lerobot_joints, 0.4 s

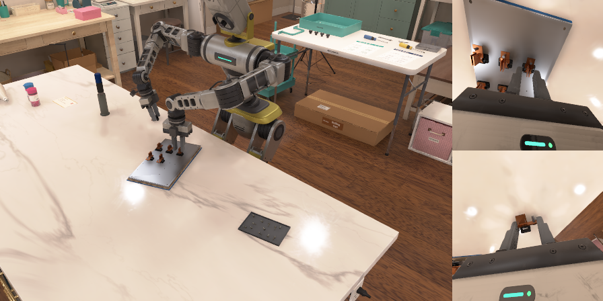R joints 88 100 -122 123 -93 63 80, 216 -370 778, -13 22 -97, -86 -51 0, 37. L joints 90 6 -112 97 -94 69 -66, 364 -32 809, 1 1 -100, -37 93 0, 23. Torso joints 380. Base. Camera 1246 1035 1683, -62 -56 -54, -67 74 0
{"right_j1.pos": 87.6, "right_j2.pos": 99.9, "right_j3.pos": -122.3, "right_j4.pos": 123.0, "right_j5.pos": -93.3, "right_j6.pos": 62.9, "right_j7.pos": 80.0, "right_grip.pos": 34, "left_j1.pos": 89.8, "left_j2.pos": 5.7, "left_j3.pos": -112.0, "left_j4.pos": 96.5, "left_j5.pos": -93.6, "left_j6.pos": 68.7, "left_j7.pos": -66.3, "left_grip.pos": 21, "t1.pos": 379.9, "forward.pos": 0.0, "left.pos": 0.0, "turn_left.pos": 0.0}

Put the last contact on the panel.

{"right_j1.pos": 87.8, "right_j2.pos": 101.1, "right_j3.pos": -121.2, "right_j4.pos": 124.0, "right_j5.pos": -93.1, "right_j6.pos": 64.5, "right_j7.pos": 79.9, "right_grip.pos": 28, "left_j1.pos": 90.8, "left_j2.pos": 6.2, "left_j3.pos": -111.3, "left_j4.pos": 97.4, "left_j5.pos": -92.8, "left_j6.pos": 69.5, "left_j7.pos": -66.2, "left_grip.pos": 21, "t1.pos": 380.1, "forward.pos": 0.1, "left.pos": 0.0, "turn_left.pos": 0.0}
